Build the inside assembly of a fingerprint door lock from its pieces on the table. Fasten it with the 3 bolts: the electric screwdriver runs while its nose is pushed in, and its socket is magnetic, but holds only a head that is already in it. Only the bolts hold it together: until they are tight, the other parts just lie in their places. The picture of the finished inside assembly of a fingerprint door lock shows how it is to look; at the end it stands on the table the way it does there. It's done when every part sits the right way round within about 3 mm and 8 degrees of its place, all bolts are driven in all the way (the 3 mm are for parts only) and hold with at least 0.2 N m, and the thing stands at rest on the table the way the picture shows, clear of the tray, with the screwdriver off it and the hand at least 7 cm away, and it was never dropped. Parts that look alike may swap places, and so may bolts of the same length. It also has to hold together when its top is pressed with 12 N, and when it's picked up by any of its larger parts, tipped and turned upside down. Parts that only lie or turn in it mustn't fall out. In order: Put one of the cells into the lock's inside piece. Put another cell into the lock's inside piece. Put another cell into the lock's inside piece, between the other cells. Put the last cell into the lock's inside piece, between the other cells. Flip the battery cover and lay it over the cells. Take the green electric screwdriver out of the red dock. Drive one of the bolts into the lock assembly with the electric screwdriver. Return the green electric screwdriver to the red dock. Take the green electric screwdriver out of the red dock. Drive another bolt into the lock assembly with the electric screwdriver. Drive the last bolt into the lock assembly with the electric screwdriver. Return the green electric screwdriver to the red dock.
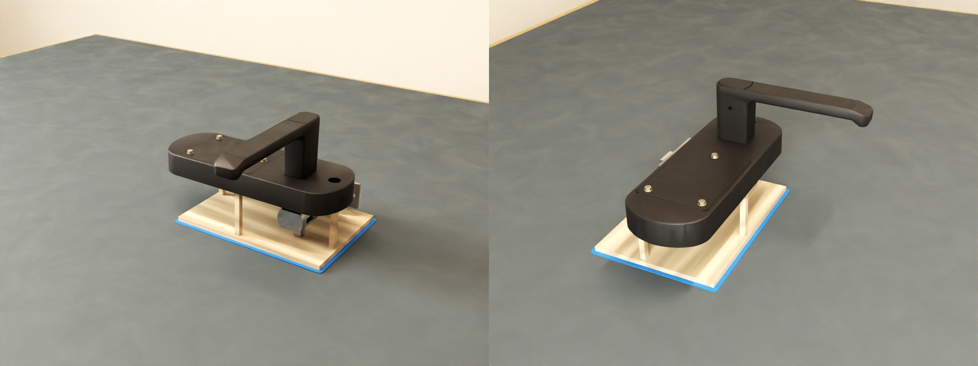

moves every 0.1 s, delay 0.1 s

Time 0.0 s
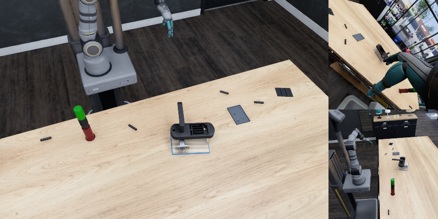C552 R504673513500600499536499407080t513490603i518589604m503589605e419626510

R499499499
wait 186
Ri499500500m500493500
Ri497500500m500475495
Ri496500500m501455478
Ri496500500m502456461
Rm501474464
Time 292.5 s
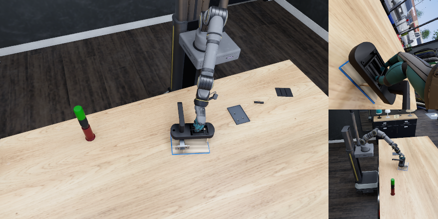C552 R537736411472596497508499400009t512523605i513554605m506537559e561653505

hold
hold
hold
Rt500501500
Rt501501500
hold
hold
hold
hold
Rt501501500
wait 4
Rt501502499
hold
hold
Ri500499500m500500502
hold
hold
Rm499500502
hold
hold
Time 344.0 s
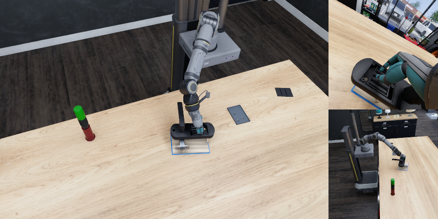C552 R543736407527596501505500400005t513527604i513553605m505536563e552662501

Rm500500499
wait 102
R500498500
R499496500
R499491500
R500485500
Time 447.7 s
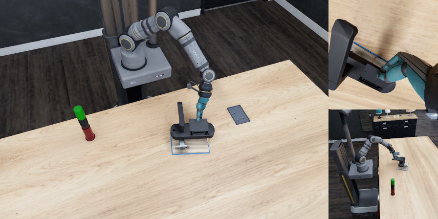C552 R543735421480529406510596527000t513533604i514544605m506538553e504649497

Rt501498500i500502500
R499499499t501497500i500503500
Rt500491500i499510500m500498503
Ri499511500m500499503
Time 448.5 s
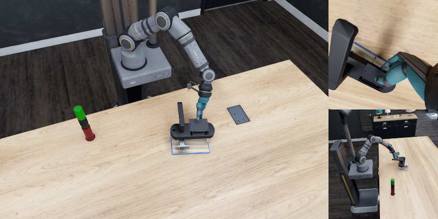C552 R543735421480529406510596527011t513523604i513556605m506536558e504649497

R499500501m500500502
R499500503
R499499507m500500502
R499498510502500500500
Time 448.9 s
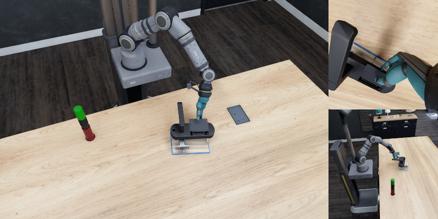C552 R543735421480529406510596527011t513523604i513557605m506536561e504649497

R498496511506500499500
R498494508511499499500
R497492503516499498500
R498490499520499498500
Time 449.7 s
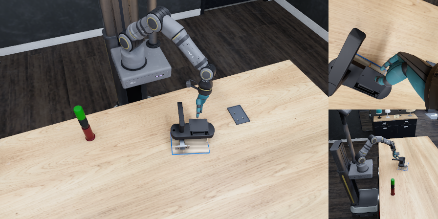C552 R542732424483558420513582556011t513522604i513557605m506536562e495646489

R499497493507499499500
R499499492
R499500490
R500501489
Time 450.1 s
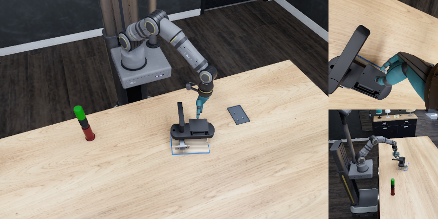C552 R542731422484565425513576563011t513522604i513557605m506536562e493647485

R500501490
R500501491
R499501492
R499501492
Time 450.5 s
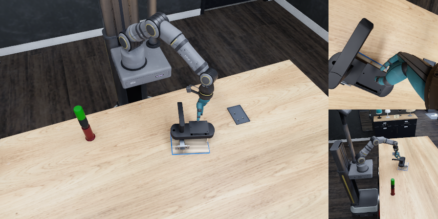C552 R543731419484565425513576563011t513522604i513557605m506536562e494649483

R500500493
R500500493
R500500494
hold
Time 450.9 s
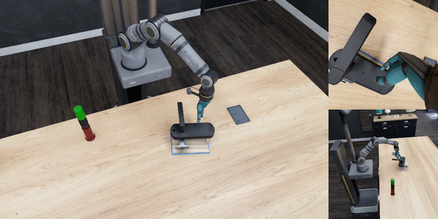C552 R543732417484565425513576563011t513522604i513557605m506536562e494650482

R499500497
R499500499
R499499501
R499499502
hold
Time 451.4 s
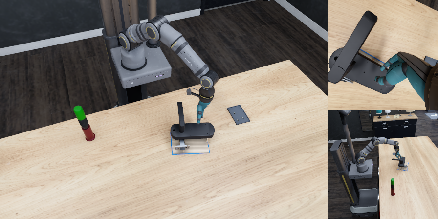C552 R543732416484565425513576563011t513522604i513556605m506536562e494651482

hold
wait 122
R499498500
R499496501
R499491501
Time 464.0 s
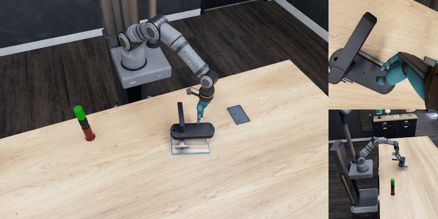C552 R543732416484565425513576563011t513522604i513556605m506536562e494651482

R499485502
R499480502
R499477503
R499479502
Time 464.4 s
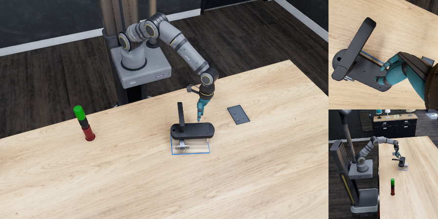C552 R543727417484565425513576563011t513522604i513556605m506536562e493649483

R499482501
R499488500
hold
hold
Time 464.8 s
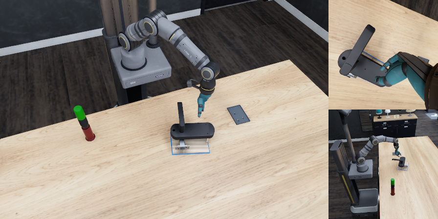C552 R543721418484565425513576563011t513522604i513556605m506536562e492647484

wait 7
Rt500499500i500501500m500500501
Rt500494501i500508501m499501507
Rt500483502i502519502m498508525
Rt500476501i504524500m499530539
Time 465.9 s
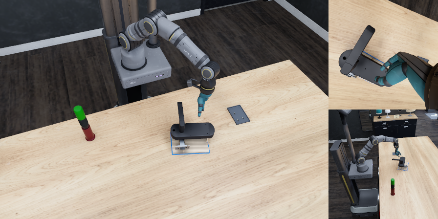C552 R543721418484565425513576563013t513521604i513558606m505536564e492646484

Rt501476499i506521498m500550534
Rt500481497i505515497m501540519
Ri504509498m502525503
Rm501511499
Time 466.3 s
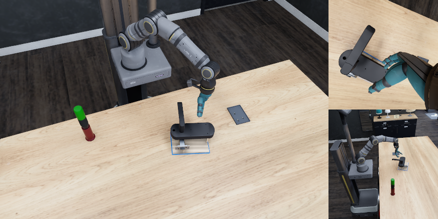C552 R543721418484565425513576563074t513495605i518585605m504578606e492646484

hold
Rm500504500
hold
hold
hold
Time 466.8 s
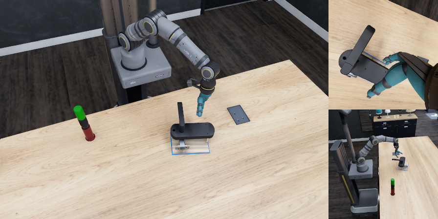C552 R543721418484565425513576563080t512489603i520589604m505590605e492646484

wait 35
Rt500501500i500498501m500499500
R499496499t500506501i500491501m500494500
R497491500500500501500t500509501i500488501m500488500
R491482500501500503500t500508501i500495500m500489500
R483474502501499507500t500506500i500496499m500495500
R471469503502499513500t500502500i500499500
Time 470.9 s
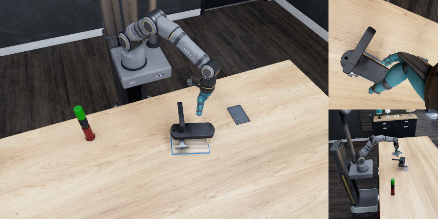C552 R542718418484565425512576563069t513497604i520579605m505580605e491646485

R459468504503498520500t500509501i499495500m500497500
R449473505504497525500t501516501i499492501m500492500
R442480507505497529500t501516500i499492500
R438488508506497530500t500496499i500502500m500501500
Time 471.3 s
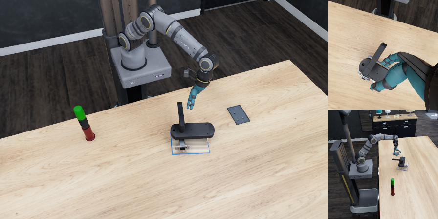C552 R529708419473562427495575566056t513506605i520574605m505575605e488642487

R437495508507497531500
R436500507508498530500
R436504506509498529500
R436507505509499528500
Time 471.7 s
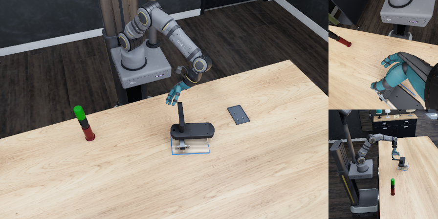C552 R507705422455555429467563570059t513504604i520576606m505576605e486639489

R435510504510499527500
R436512504510500526500
R436513503510500525500
R436514501509500524500
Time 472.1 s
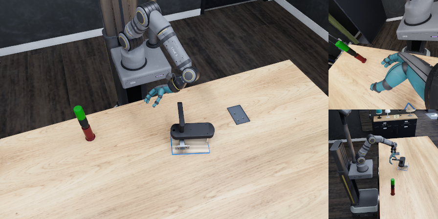C552 R485708424440545434449541575061t513503604i520576606m505576605e484639488

R437515499509500522500
R437516497508501521500e503512484
R438517495508501519500
R438517493507502518500
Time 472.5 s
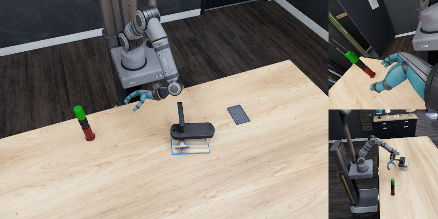C552 R462714424429534439441518579061t513503604i520576606m505576605e484642484

R438518492507502516500
R439518490506502514500
R442517488505501511500
R448515487504501508500
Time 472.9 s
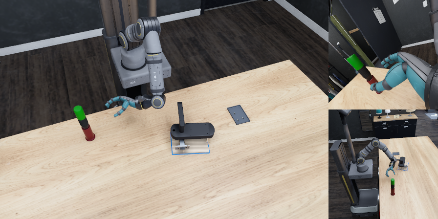C552 R440720421421524443441499581061t513503604i520576605m505576605e484649475

R457512487503500505500
R468509489502500503500
R479506492
R488503495
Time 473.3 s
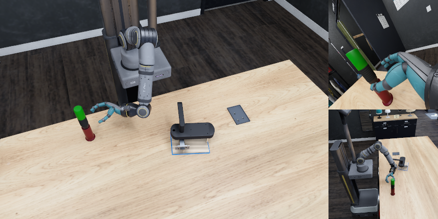C552 R424724417419519445442490581061t513503604i520576605m505576605e481656468

hold
hold
hold
hold
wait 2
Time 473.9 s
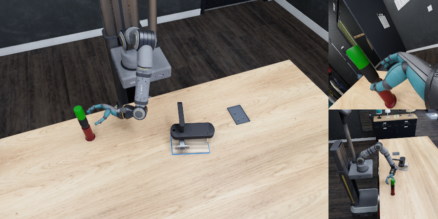C552 R421725416419519445442490581061t513503604i520576605m505576605e480657467

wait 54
R499500499
R496500497
R491500494
R484500490
R479500486
R474500483
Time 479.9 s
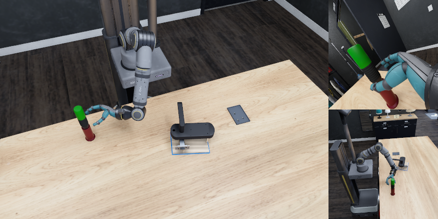C552 R418725414419519445442490581061t513503604i520576605m505576605e479658466

R473500481
R474499482
R477500484500499501500
R482499488
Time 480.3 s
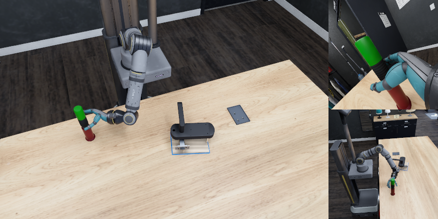C552 R409725408419519445442490581061t513503604i520576606m505576605e475661463

R487500491
R491500494
R495500496
R497500498
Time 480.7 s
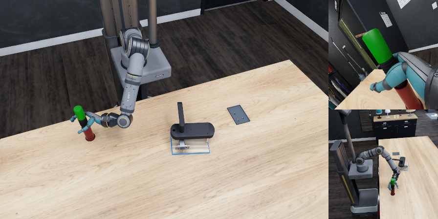C552 R404725404419519444442490581061t513503604i520576605m505576605e473664461

hold
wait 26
Rt500502500m500499500
Rt500506500i500496500m500495500
Rt500506500
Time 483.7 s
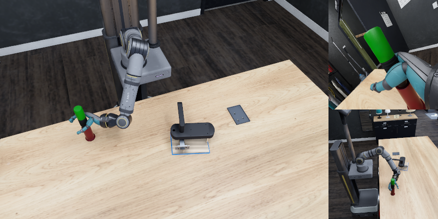C552 R403725404419519444442490581061t513503604i520576605m505576605e473664461

Rt500506500i500496500m500495500
Rt500505500i500496500m500495500
Rt500505500i500496500m500495500
Rt500504500i500496500m500495500
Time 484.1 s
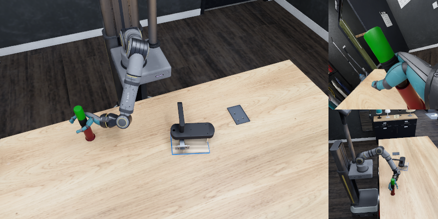C552 R403725404419519444442490581048t513510604i520571605m505570605e473664461

Rt500504500i500495500m500495500
Rt500504500i500495500m500495500
Ri500495500m500495500
Rt500504500i500495500m500495500
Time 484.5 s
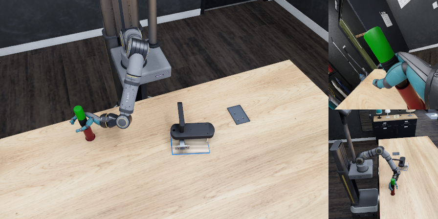C552 R403725404419519444442490581038t513514604i520566606m505564605e473664461

Ri500495500m500495500
Rt500504500i500495500m500495500
Rt500504500i500494500m500495500
Rt500504500i501500500m500495500
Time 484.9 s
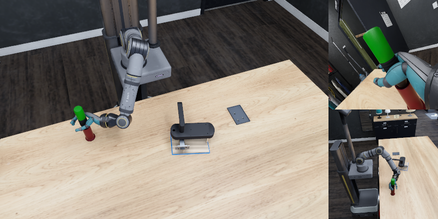C552 R403725404419519444442490581028t513518604i520560606m505558605e473664461

Rt500504500m500495500
Rt500504500i500502500m500495500
Rt500504500m500495500
Rt500504500m500495500
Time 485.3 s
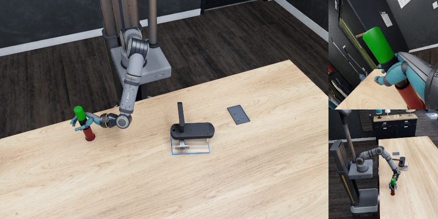C552 R403725404419519444442490581020t513523604i520560606m505552605e473664461

Rt500504500m500495500
Rt500504500m500495500
Rt499504500m500495500
Rt499504500m500496500
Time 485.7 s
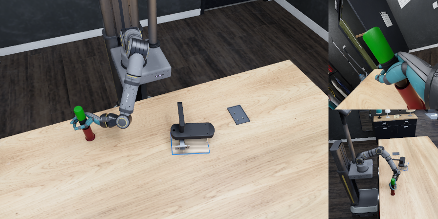C552 R403725404419519444442490581013t513527604i520560606m505546605e473664461

Rt500504500
Rt500504500
Rt500504500
Rt500501499i500498499m500499499
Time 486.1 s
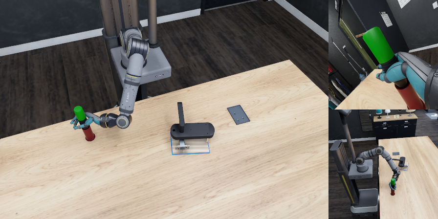C552 R403725404419519444442490581007t513532605i520560606m505542606e473664461

Rt501511495i499492498m499493496
Rt503521490i499488497m499489493
Rt503525487i499487496m499487492
Rt502519490
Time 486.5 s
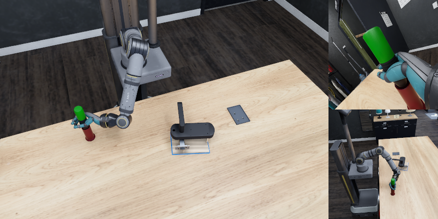C552 R403725404419519444442490581000t514538602i519553604m504539603e473664461

Rt500514493m500494497
hold
Rm500496498
hold
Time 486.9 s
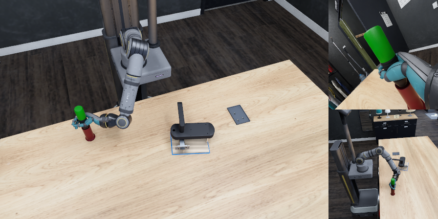C552 R403725404419518444442490581000t514542600i519550603m504534601e473664461

Rt500514493
hold
hold
Rt499513493
hold
hold
Rm500496498
hold
hold
Rt498513494
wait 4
Rm500497499
hold
hold
Rt497513493
Ri499494498
hold
hold
Rt497512494
hold
hold
hold
Rt496512494i499494498
hold
hold
hold
Rm500498499
hold
Rt495512494
Rm500498500
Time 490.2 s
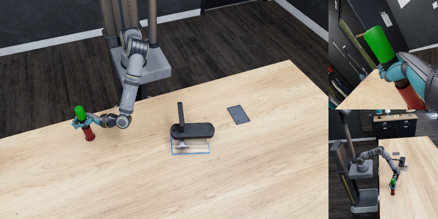C552 R403725404419519444442490581000t514542600i519549602m504534601e473664461

Ri499493498
Rm500499500
hold
Rt494512494m500499500
hold
hold
Rm500500501
Rt493512494
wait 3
